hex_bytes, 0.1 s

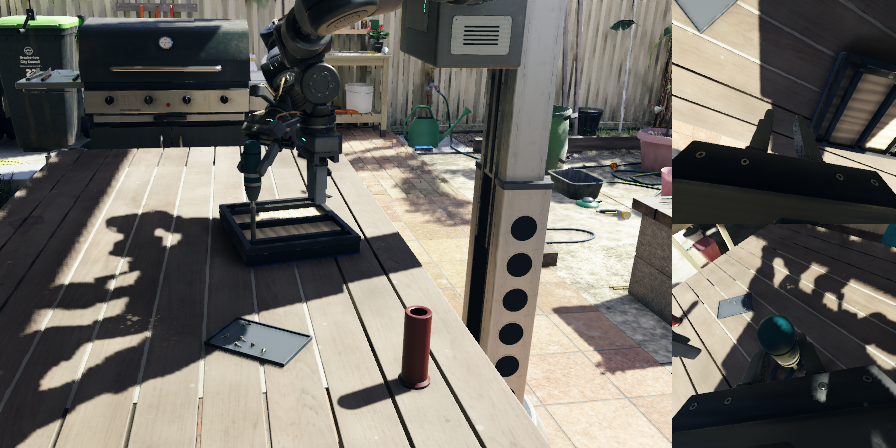R -164 344 1275, -35 63 -69, -90 -1 44, 36. L -31 363 1160, 0 100 0, -35 0 94, 28. Base. Camera 543, 1 34 94, 100 -2 0

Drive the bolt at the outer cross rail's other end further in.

8007FF8007F47F77F1FF0800800800800800800BDD800800800
